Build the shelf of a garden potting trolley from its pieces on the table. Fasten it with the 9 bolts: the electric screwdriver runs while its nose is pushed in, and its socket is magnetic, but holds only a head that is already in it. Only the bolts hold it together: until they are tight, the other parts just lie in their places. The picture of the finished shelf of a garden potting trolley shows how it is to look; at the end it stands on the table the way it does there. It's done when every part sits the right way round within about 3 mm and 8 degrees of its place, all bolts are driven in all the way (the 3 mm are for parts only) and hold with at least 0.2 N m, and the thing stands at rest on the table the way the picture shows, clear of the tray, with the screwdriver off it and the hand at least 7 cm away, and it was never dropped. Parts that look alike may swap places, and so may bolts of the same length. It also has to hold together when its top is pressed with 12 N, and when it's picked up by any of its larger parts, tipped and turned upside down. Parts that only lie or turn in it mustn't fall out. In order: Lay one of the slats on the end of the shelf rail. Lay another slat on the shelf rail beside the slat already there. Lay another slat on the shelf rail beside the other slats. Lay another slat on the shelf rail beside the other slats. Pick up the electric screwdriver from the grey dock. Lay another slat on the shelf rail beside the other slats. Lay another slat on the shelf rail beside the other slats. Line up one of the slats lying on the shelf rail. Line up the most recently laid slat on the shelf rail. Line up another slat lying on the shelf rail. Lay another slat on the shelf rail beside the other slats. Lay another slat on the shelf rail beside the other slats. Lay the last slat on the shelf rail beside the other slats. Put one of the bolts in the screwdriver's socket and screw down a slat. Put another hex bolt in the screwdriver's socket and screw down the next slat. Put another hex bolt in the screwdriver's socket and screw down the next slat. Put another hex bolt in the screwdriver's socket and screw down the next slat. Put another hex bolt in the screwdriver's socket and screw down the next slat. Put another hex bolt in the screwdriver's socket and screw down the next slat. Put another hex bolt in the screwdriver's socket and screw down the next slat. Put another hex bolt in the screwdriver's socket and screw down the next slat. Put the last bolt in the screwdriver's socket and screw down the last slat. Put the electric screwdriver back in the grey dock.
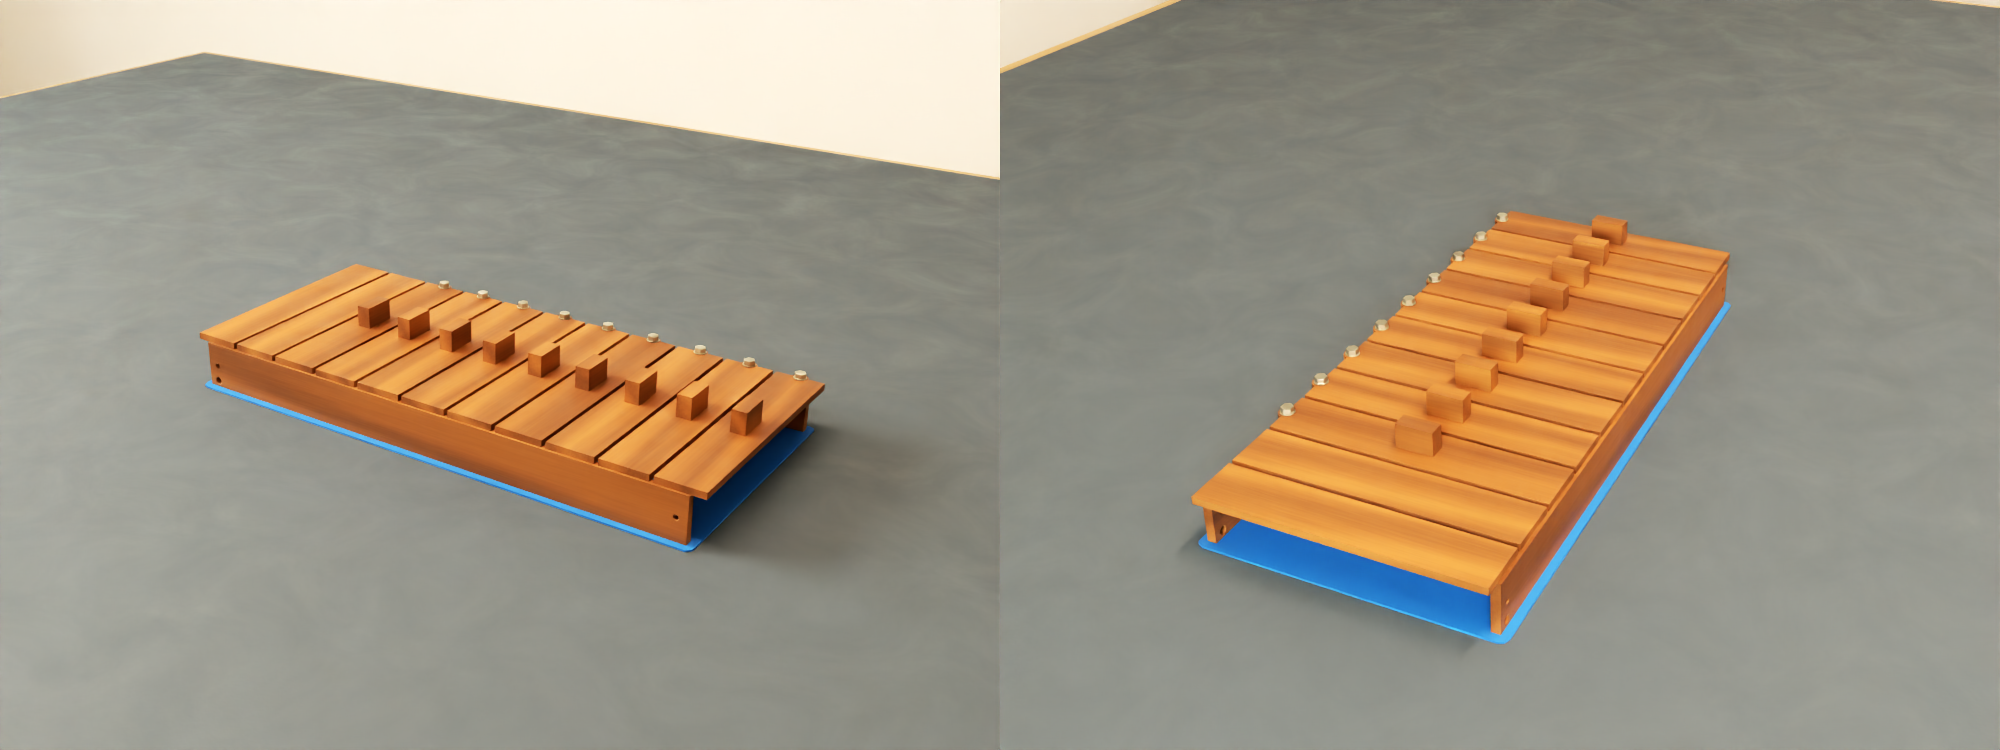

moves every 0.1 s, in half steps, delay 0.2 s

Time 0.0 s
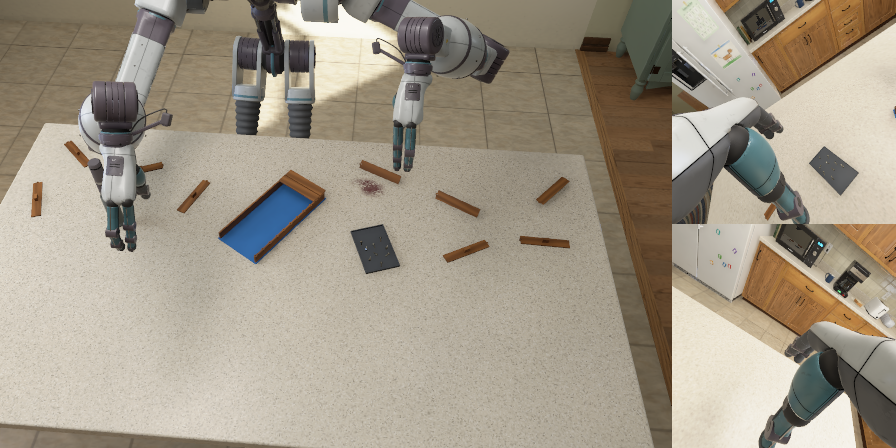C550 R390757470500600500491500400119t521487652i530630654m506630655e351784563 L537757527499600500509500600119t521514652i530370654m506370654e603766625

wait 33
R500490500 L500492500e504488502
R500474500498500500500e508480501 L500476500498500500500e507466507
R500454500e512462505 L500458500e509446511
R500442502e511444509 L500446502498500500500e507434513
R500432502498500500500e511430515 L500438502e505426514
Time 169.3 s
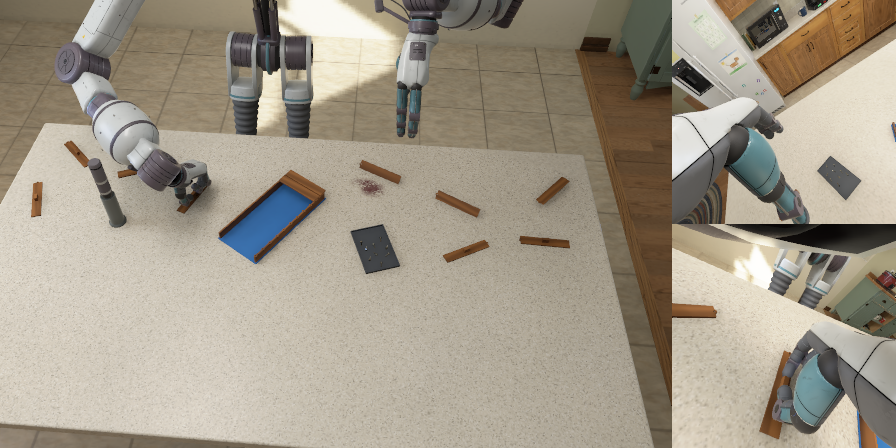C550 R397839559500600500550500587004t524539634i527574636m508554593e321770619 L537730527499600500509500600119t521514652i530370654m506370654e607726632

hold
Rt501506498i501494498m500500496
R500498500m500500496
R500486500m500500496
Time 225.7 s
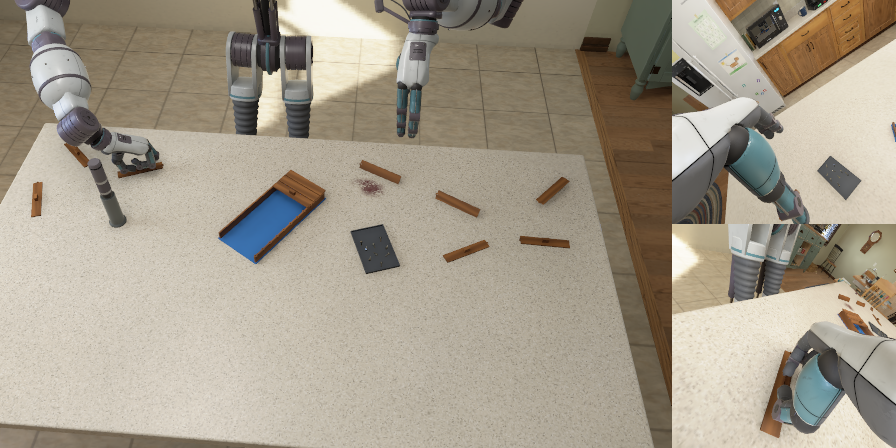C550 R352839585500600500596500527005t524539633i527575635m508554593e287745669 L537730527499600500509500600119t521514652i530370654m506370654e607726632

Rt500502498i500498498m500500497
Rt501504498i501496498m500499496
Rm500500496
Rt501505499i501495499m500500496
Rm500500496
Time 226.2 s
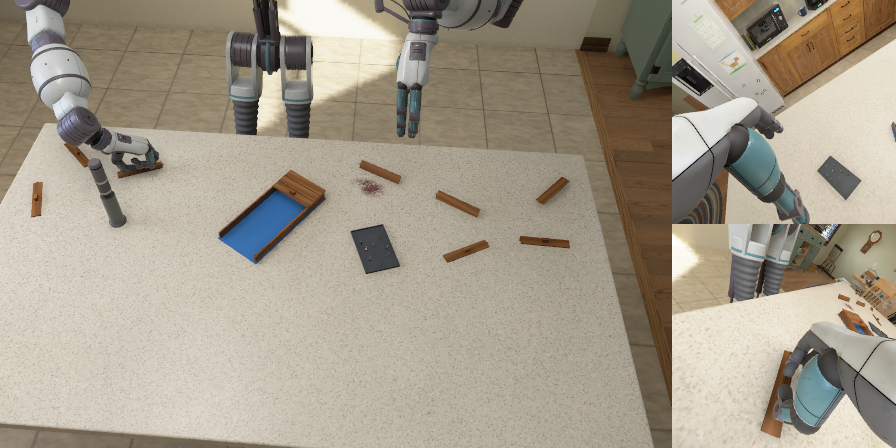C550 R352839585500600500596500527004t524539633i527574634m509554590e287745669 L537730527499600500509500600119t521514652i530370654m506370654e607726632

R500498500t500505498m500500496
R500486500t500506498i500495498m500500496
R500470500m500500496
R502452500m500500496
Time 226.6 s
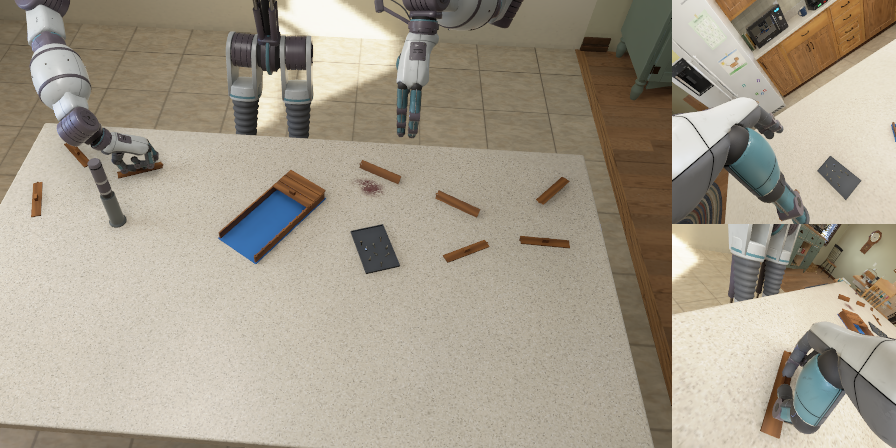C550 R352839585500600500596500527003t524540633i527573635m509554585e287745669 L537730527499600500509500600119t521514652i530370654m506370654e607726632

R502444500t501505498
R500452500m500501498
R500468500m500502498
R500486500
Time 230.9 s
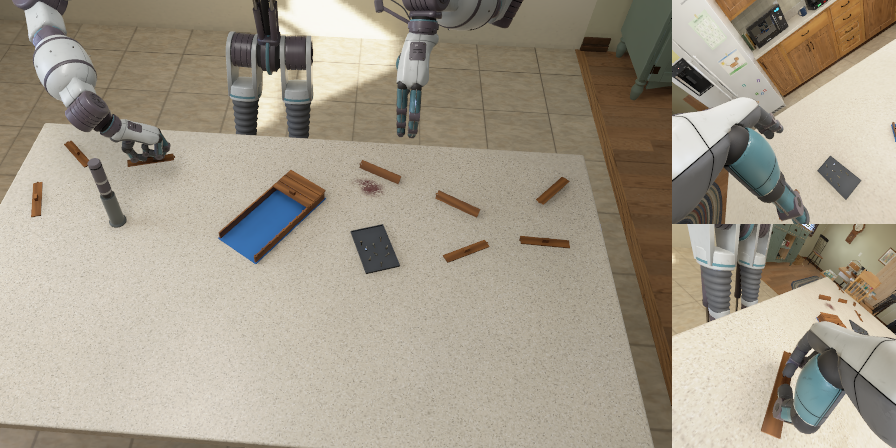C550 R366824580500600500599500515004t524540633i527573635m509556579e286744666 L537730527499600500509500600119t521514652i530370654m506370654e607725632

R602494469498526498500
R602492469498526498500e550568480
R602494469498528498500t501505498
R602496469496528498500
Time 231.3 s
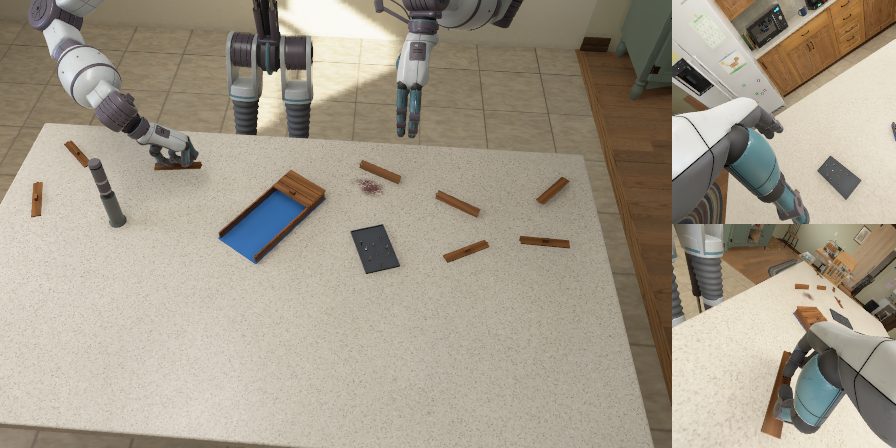C550 R387823573500600500600500496004t524540633i527573635m509556579e295757661 L537730527499600500509500600119t521514652i530370654m506370654e607725632

R602494469496526500500
R602494469498526500500
R602494467498526500500e584570475
R602496467496526498500
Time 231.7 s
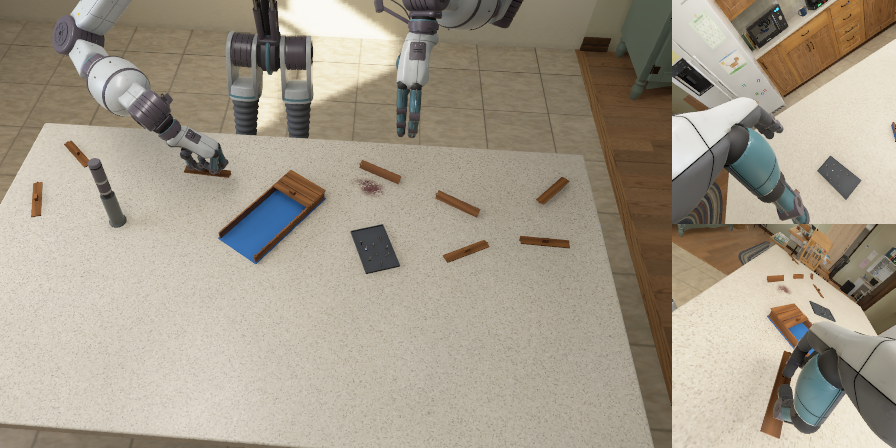C550 R409822566500600499597500476004t524540633i527573635m509556579e308772655 L537730527499600500509500600119t521514652i530370654m506370654e607725632

R602496469496528498500
R602496469498528500500
R602494469498526500500
R600494467496526500500
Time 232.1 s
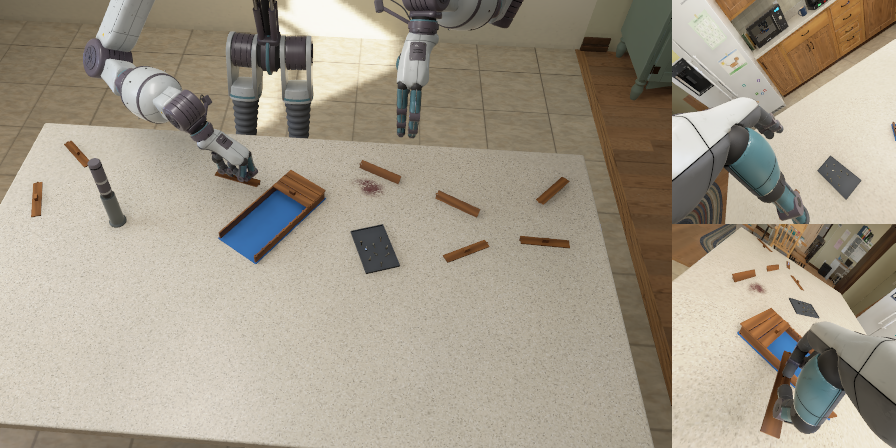C550 R432821559500600498590499456004t524540633i527573635m509556579e327786649 L537730527499600500509500600119t521514652i530370654m506370654e607725632

R598494468496526500500
R592500472498524500500
R574512478498520500500
R553526483498514500500
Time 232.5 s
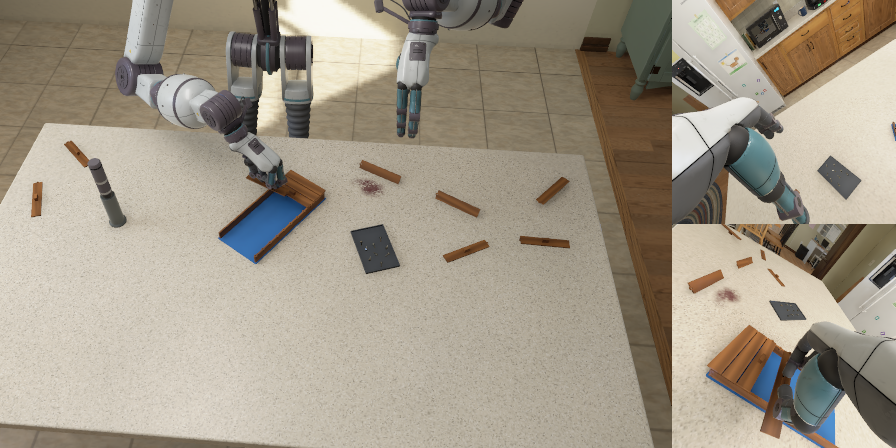C550 R453820552500600498580499440004t524540633i527573635m509556579e350796643 L537730527499600500509500600119t521514652i530370654m506370654e607725632

R528540494
R508544499498502500500
R498534500
R498520500
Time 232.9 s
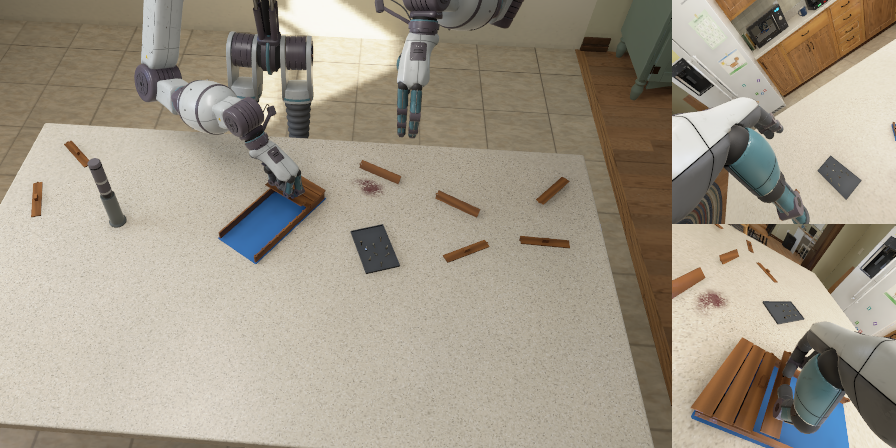C550 R463826549499600498574499433004t524540633i527573635m509556579e364800642 L537730527499600500509500600119t521514652i530370654m506370654e607726632

hold
hold
hold
hold
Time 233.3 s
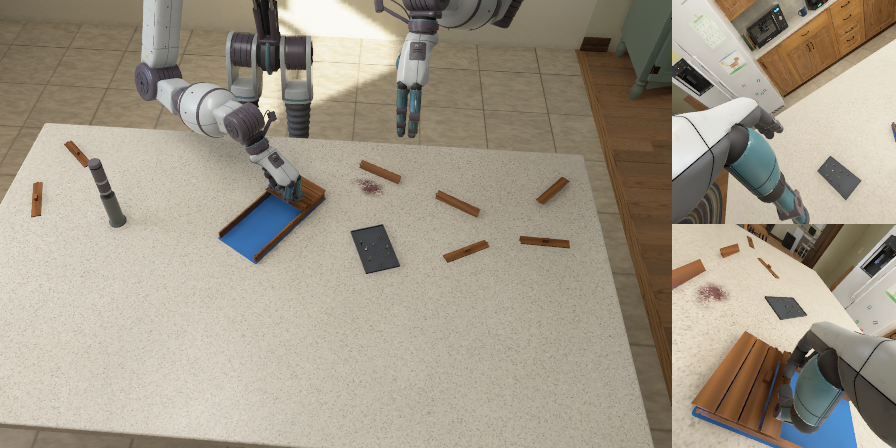C550 R463830549499600497574499433004t524540633i527573635m509556579e364801643 L537730527499600500509500600119t521514652i530370654m506370654e607726632

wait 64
R500502500
R500504500502500502500
R502506498
R502506498502500502500
R500508500
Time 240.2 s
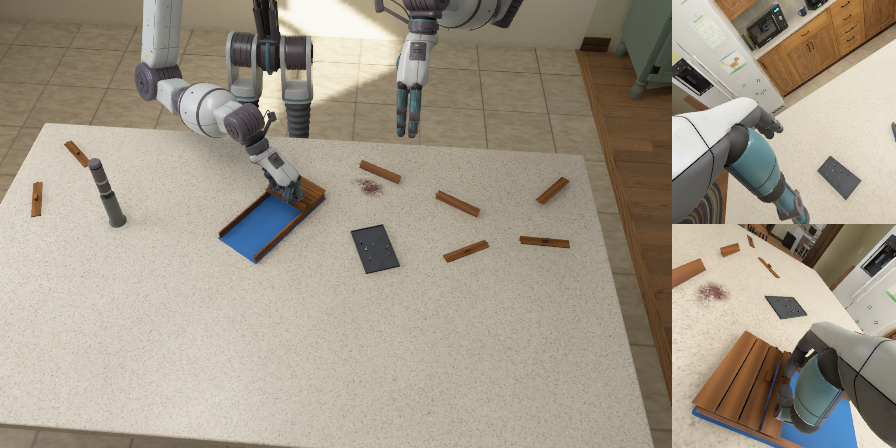C550 R463830549499600498574499433004t524540633i527573635m509556579e364801643 L537730527499600500509500600119t521514652i530370654m506370654e607726632

R500508500
R500508500
hold
hold
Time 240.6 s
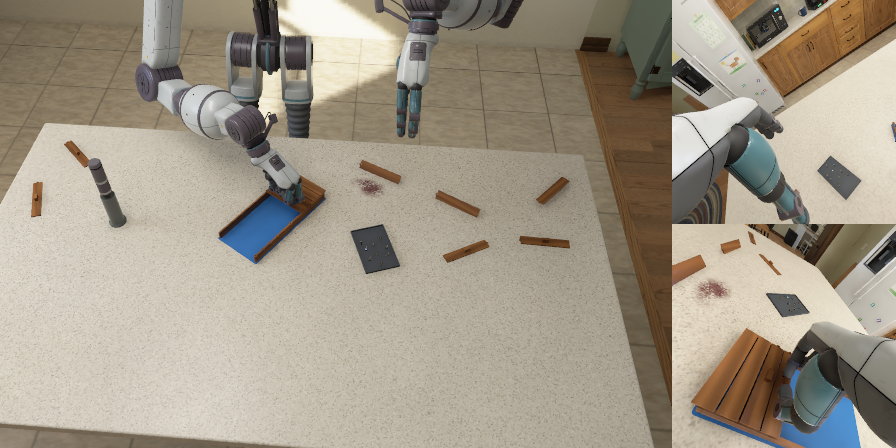C550 R463832548498600499574501433004t524540633i527573635m509556579e364801643 L537730527499600500509500600119t521514652i530370654m506370654e607726632

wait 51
Rt500503499i500496499
Rt500501500i500499500
Rt500499500i500501500
hold
Rt500499500i500501500
Rt500499500i500501500
Rt500496500i499504499
Rt501492501i499509500m500499505
Rt500493501m500498509
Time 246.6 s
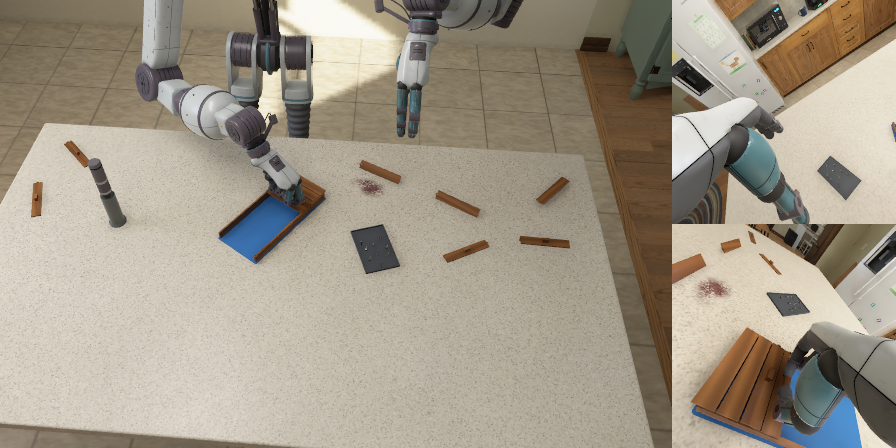C550 R463832548498600499574501433007t524538633i527575635m509556579e364801643 L537730527499600500509500600119t521514652i530370654m506370654e607726632

Rt500497500m500498509
Rm500500507
Rt500501499m500500505
R500498500m500500504
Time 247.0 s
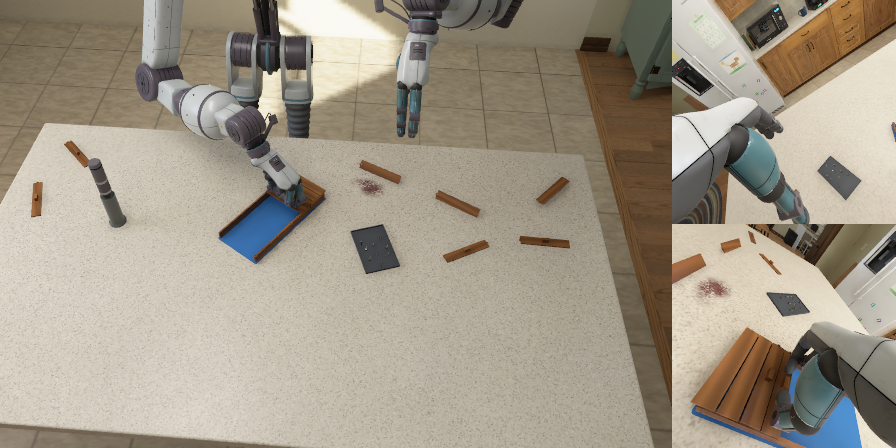C550 R463832548498600499574501433017t524531634i526584635m509554587e364801643 L537730527499600500509500600119t521514652i530370654m506370654e607726632

R500494500
R500484500e506502499
R500472500
R502466502
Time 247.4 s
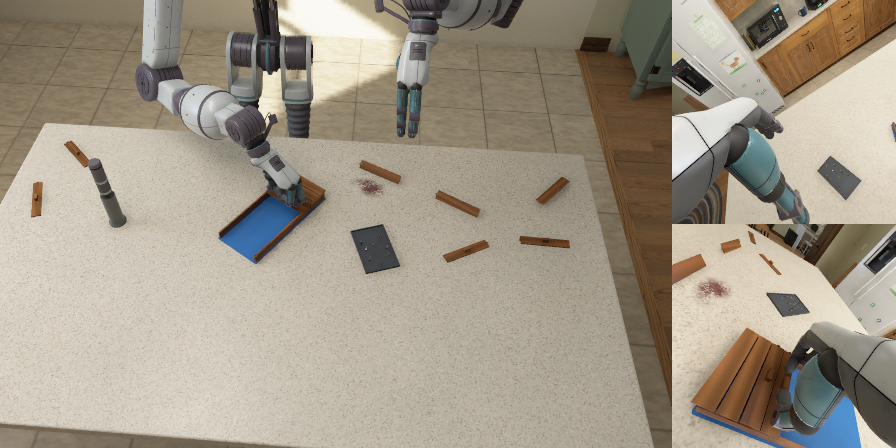C550 R463832548498600499574501433016t524532633i526584635m509554592e364801643 L537730527499600500509500600119t521514652i530370654m506370654e607726632

R502468500
R500478500
R500490500
hold
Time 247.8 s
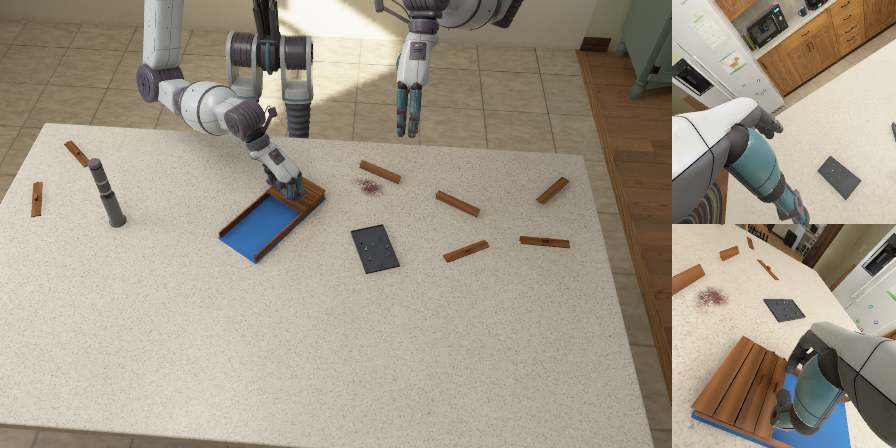C550 R463825549498600498574500433016t524532633i526584635m509554592e365801641 L537730527499600500509500600119t521514652i530370654m506370654e607726632

hold
R500500500
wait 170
R500486500
R500462500
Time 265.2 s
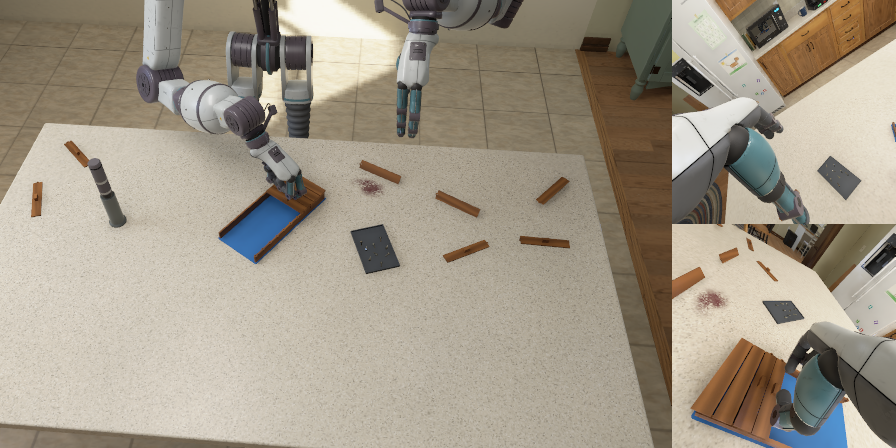C550 R463824549498600499574501433016t524532633i526584635m509554592e365801641 L537730527499600500509500600119t521514652i530370654m506370654e607726632

R500438500
R500422500
R500414500
R500416500
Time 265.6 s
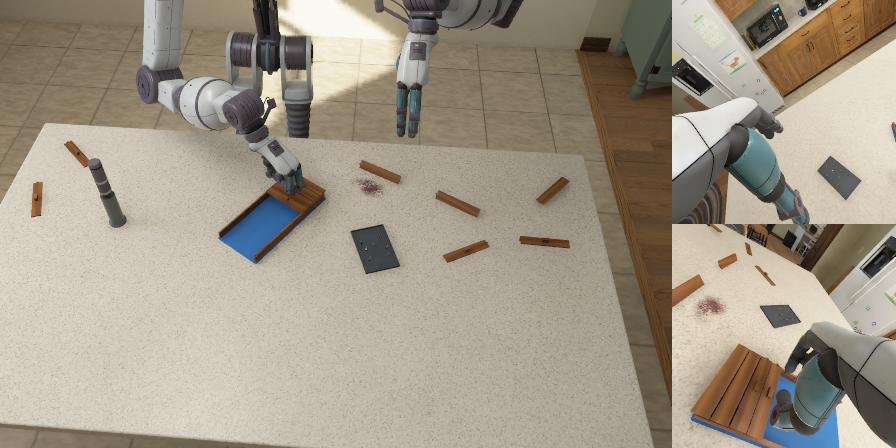C550 R463816549498600498574500433016t524532633i526584635m509554592e366800638 L537730527499600500509500600119t521514652i530370654m506370654e607726632

R500424500
R502438500e504486455
R502454498e490482455
R500472498e483482461
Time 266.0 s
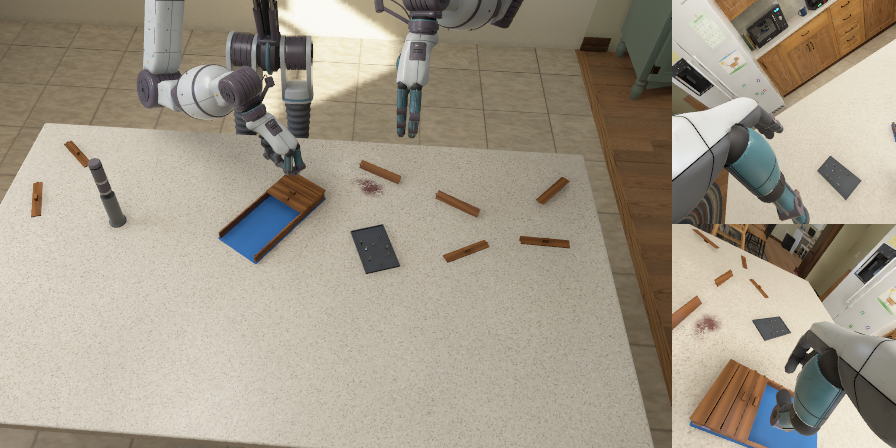C550 R463799549498600498574500433016t524532633i526584635m509554592e368798630 L537730527499600500509500600119t521514652i530370654m506370654e607726632

R500486500
hold
R500498500
hold
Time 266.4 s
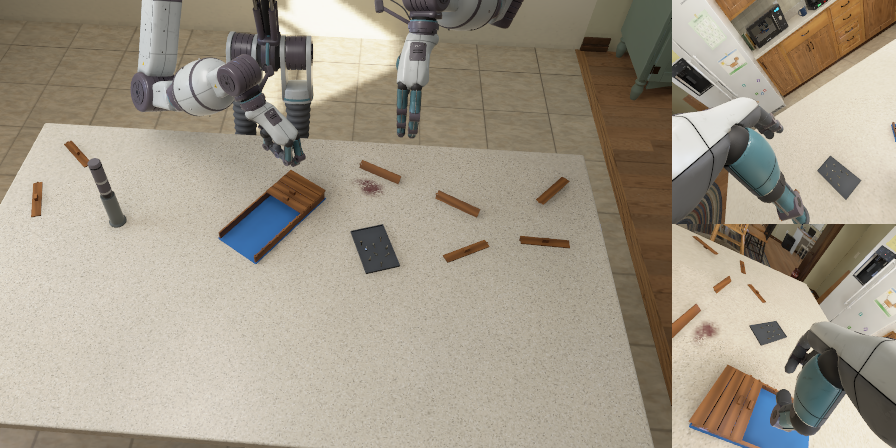C550 R463792549498600498574501433016t524532633i526584635m509554592e366795623 L537730527499600500509500600119t521514652i530370654m506370654e607726632

hold
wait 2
B498502500
B495508500
B490515500
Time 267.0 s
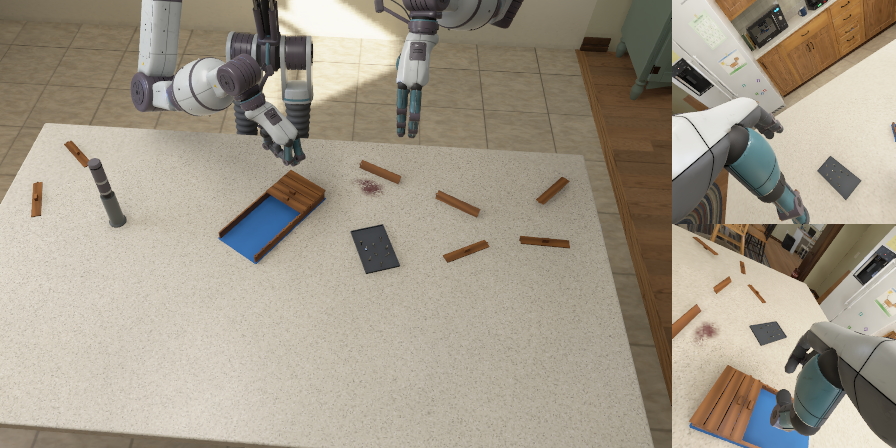C550 R463791549498600499574501433016t524532633i526584635m509554592e366795623 L537730527499600500509500600119t521514652i530370654m506370654e607726632

B485522500
B481528500
B479531500
B477533500
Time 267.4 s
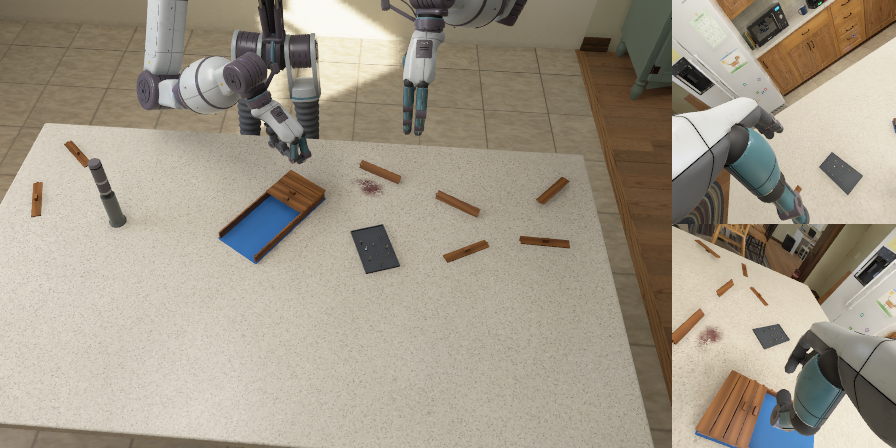C550 R468791552498600499574501433016t524532633i526584635m509554592e372795626 L542730530500600500509500600119t521514652i530370654m506370654e613726635

B477533500
B478532500
B480529500
B483525500
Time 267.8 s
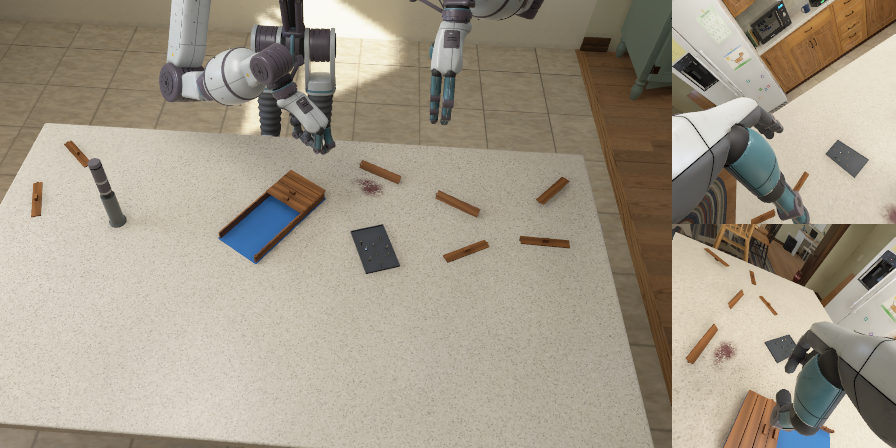C550 R484791561498600499574501433016t524532633i526584635m509554592e387795635 L558730539499600500509500600119t521514652i530370654m506370654e628726644

B487519500
B492512500
hold
hold
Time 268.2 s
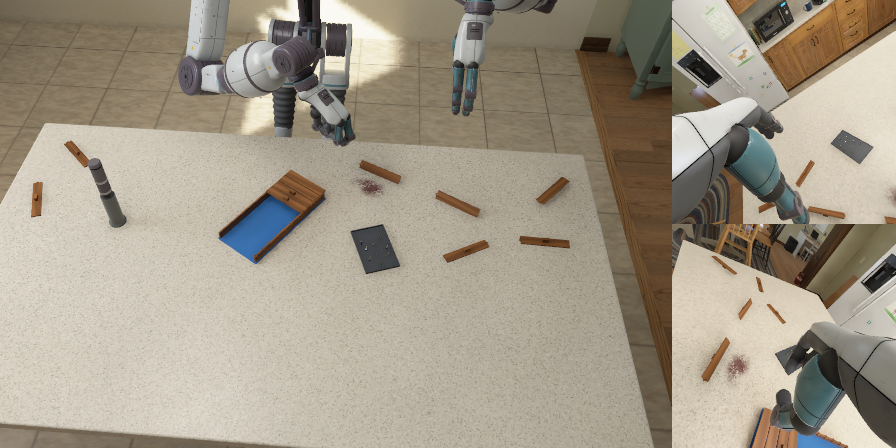C550 R496791567497600498574501433016t524532633i526584635m509554592e399795641 L571730546499600500509500600119t521514652i530370654m506370654e640726650

hold
hold
hold
hold
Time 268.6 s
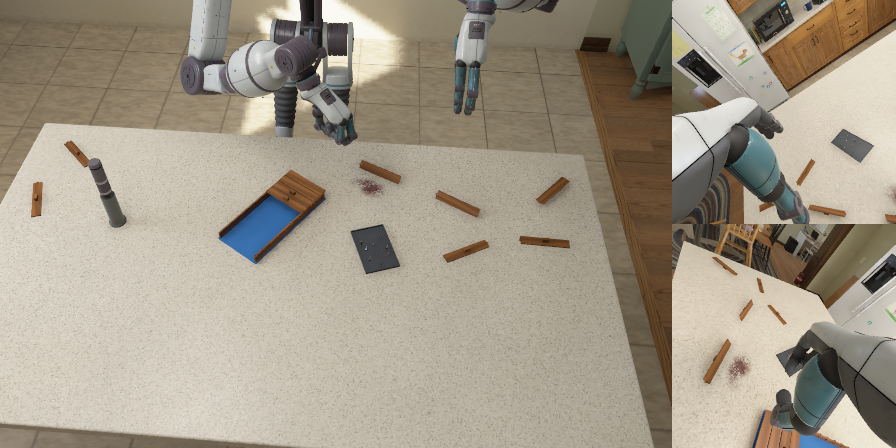C550 R496791567498600499574501433016t524532633i526584635m509554592e400795642 L571730546499600500509500600119t521514652i530370654m506370654e641726651

hold
hold
hold
hold
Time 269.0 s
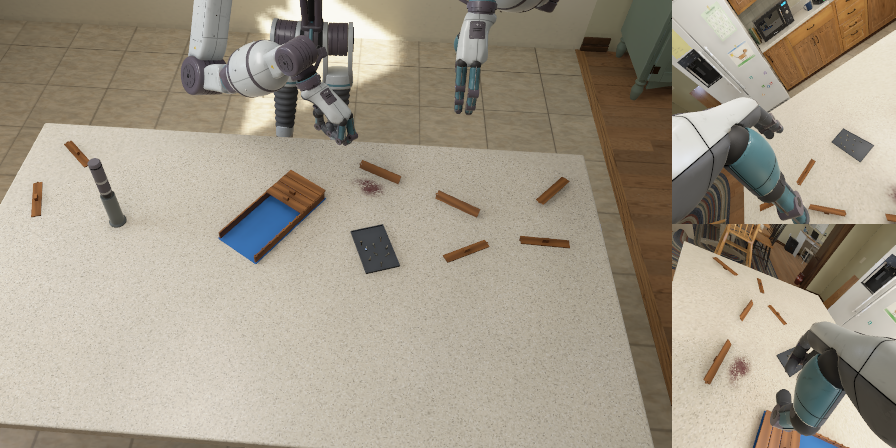C550 R497791568498600498574501433016t524532633i526584635m509554592e400795642 L571730547499600500509500600119t521514652i530370654m506370654e641726651

hold
hold
hold
hold
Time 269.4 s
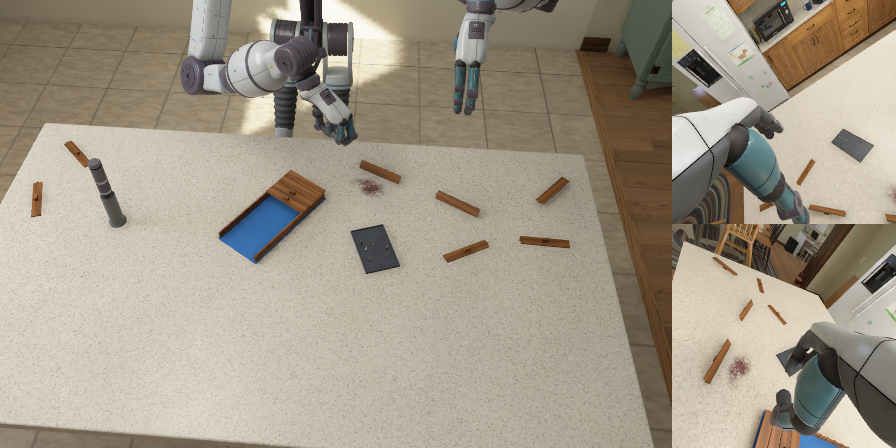C550 R497791568498600499574501433016t524532633i526584635m509554592e400795642 L571730546499600500509500600119t521514652i530370654m506370654e641726651

hold
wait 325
R496500500500502500500
R488502501500506500500
R474504502498512498500
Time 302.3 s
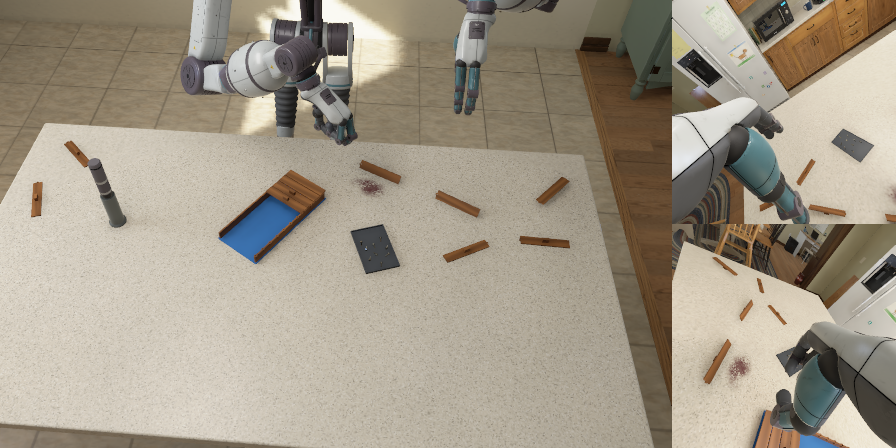C550 R497791568498600499574501433016t524532633i526584635m509554592e400795642 L571730546499600500509500600119t521514652i530370654m506370654e641726651

R460506503498518498500
R444510503498526498500
R430512502498532498500
R422516503496534498500
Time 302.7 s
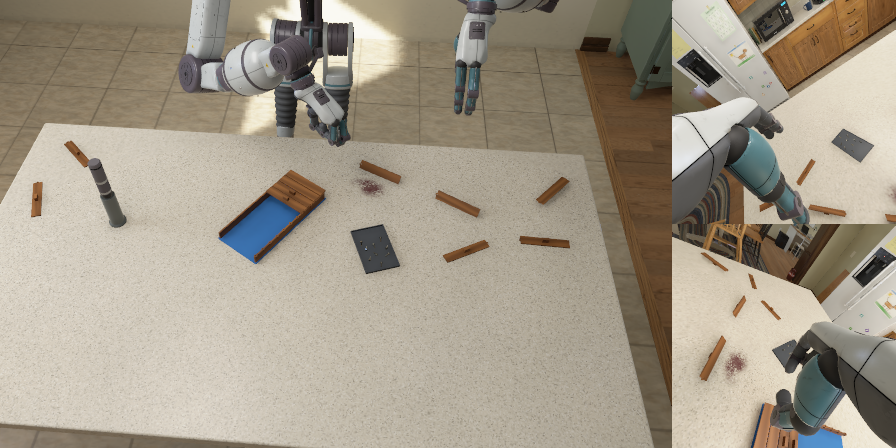C550 R492792568498600498568499427016t524532633i526584635m509554592e397796646 L571730546499600500509500600119t521514652i530370654m506370654e641726651

R420514505496536498500
R422514507496538498500
R424516504496538498500
R424514504496536498500
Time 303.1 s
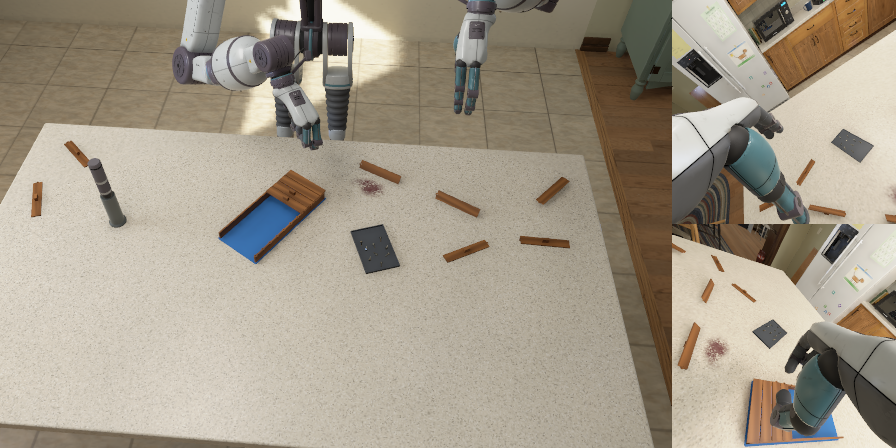C550 R475795569500600496547497412016t524532633i526584635m509554592e389798660 L571730546499600500509500600119t521514652i530370654m506370654e641726651

R422514505496536498500
R420512505496538498500
R422512503496538498500
R424510502496538498500
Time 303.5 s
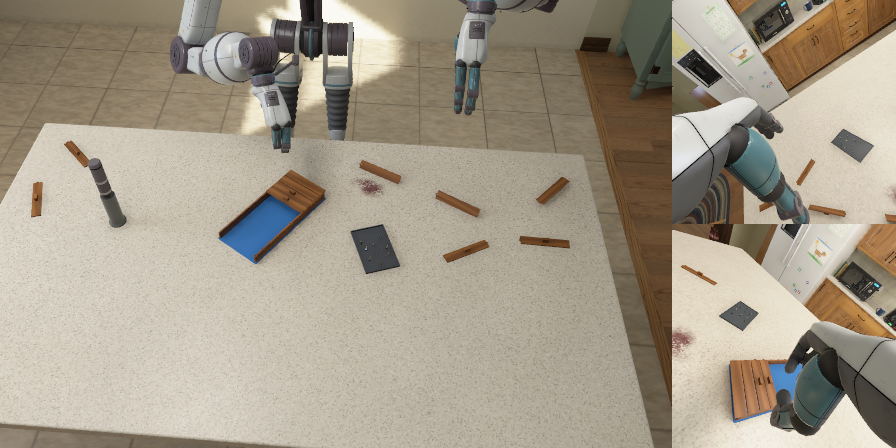C550 R458798569501600493521493403016t524532633i526584635m509554592e385799675 L571730546499600500509500600119t521514652i530370654m506370654e641726651

R424512504496538498500
R422514505496538500500
R422514505496536500500
R422514505496536498500e504500542
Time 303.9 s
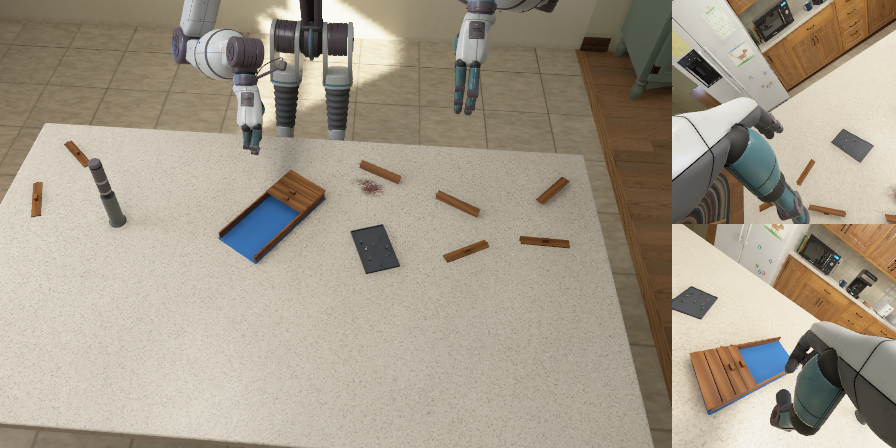C550 R441800570502600490493490401016t524532633i526584635m509554592e384799687 L571730546499600500509500600119t521514652i530370654m506370654e641726651

R420514505498538498500
R420516505498538498500
R422514505496538500500
R424516502496538500500e518502527
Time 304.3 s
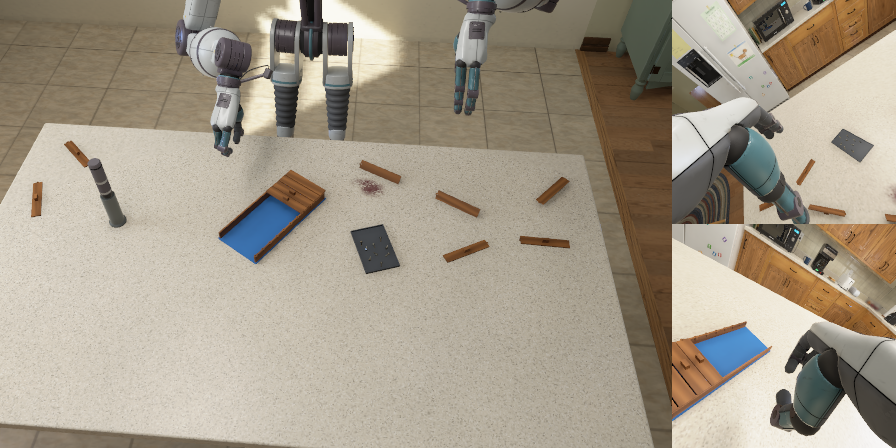C550 R424803571501599488466489407016t524532633i526584635m509554592e385800697 L571730547499600500509500600119t521514652i530370654m506370654e641726651

R422516503496538498500
R422514503496538498500
R422516505498538498500e521506508
R422514503498538500500
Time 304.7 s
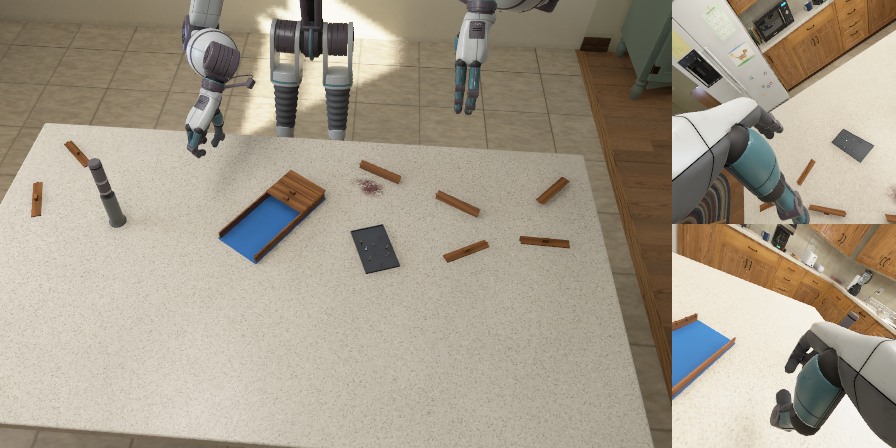C550 R407806572499599485441487420016t524532633i526584635m509554592e389800703 L571730547499600500509500600119t521514652i530370654m506370654e641726651

R422514503498538498500
R424514502496538498500
R424514500496538498500e521506488
R424514500498538498500
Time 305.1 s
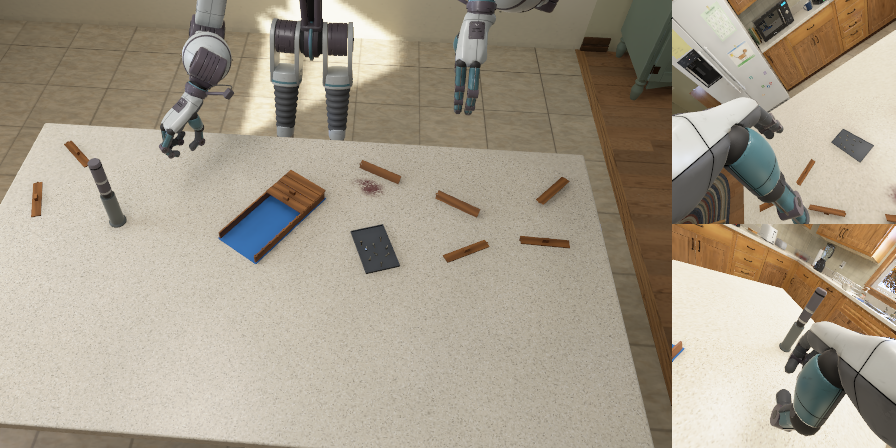C550 R389809573497599484421488440016t524532633i526584635m509554592e394801704 L571730546499600500509500600119t521514652i530370654m506370654e641726651

R422514501498538498500
R424516504498538498500
R424514506496538500500e514506477
R427512510496536500500
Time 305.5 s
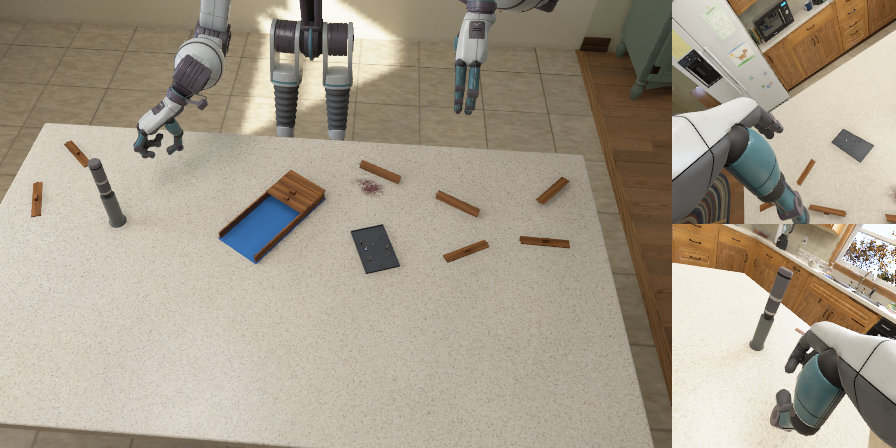C550 R372812573495598482407489465016t524532633i526584635m509554592e398803701 L571730547499600500509500600119t521514652i530370654m506370654e641726651

R427514516498536498500e500502478
R428514522498538496500e487498483
R428512528498538498500e475496490
R432512532498538498500
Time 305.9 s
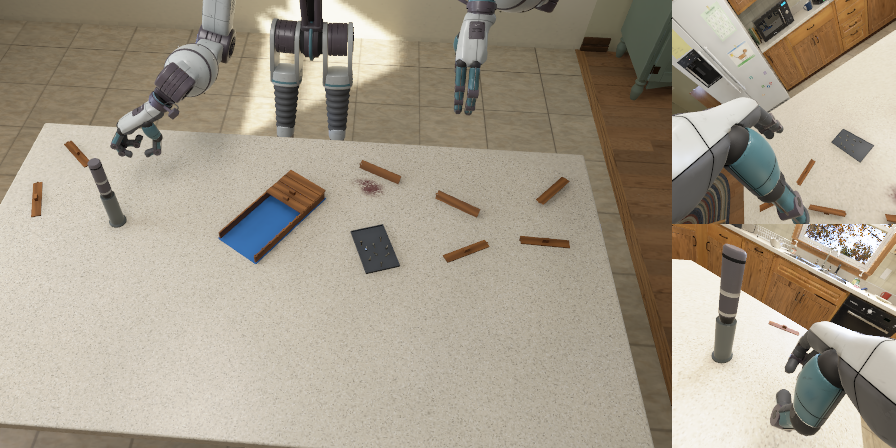C550 R356815576492598482401490492016t524532633i526584635m509554592e400804697 L571730546499600500509500600119t521514652i530370654m506370654e641726651

R433512536498538498500e501502488
R435510538498536498500
R435510540498536498500
R435514538498538498500
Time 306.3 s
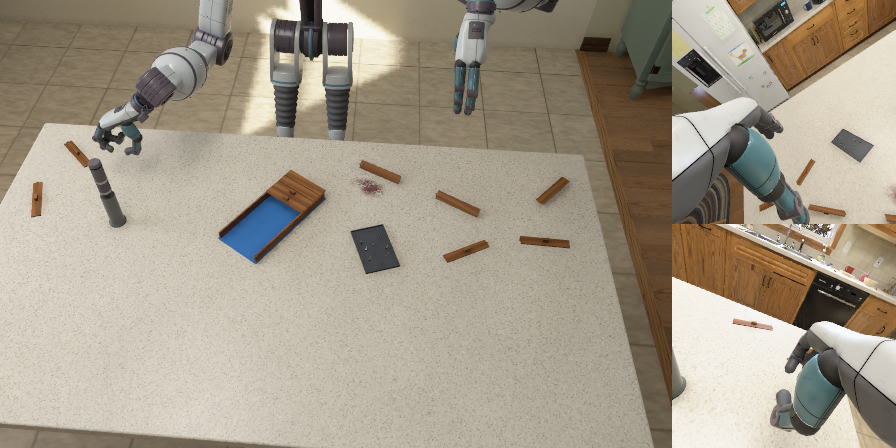C550 R340818583489598482402493521016t524532633i526584635m509554592e398803694 L571730547499600500509500600119t521514652i530370654m506370654e641726651

R433512536498538498500e500502474
R433512536498538498500
R433512538498538498500
R433512538498536496500e491498471
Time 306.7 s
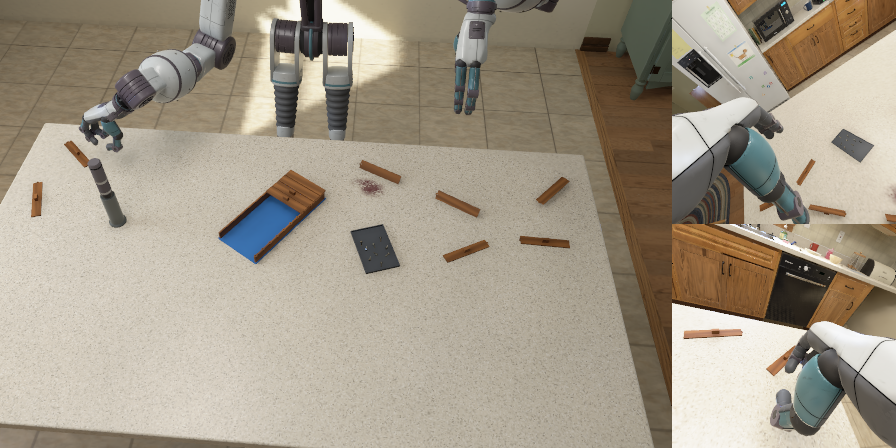C550 R326820592486598483412496547016t524532633i526584635m509554592e399804690 L571730547499600500509500600119t521514652i530370654m506370654e641726651

R433512540498536496500
R439518535498532498500
R452530528498526500500
R471538516500518500500
